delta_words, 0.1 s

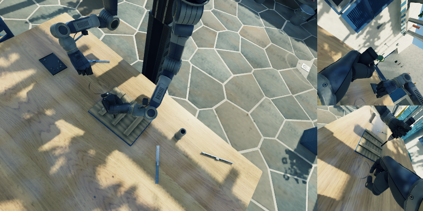R -273 814 566, 0 100 0, 69 0 -72, 1, tips 18 35 106, 18 60 108, 6 43 74, -10 40 66, -21 39 60. L -141 691 367, -71 -7 70, 69 13 71, 0, tips 36 -63 103, 20 -36 71, 5 -34 71, -9 -30 66, -21 -29 65. Base. Camera 907, 15 89 42, 99 -17 0

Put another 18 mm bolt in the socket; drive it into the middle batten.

R right 0 open 1t500500500i500500500m500500500r500500500l500500500 L left 1 down 3 tipaway 0t499498499i502492484m500491487r499488491l499488482 B500500500
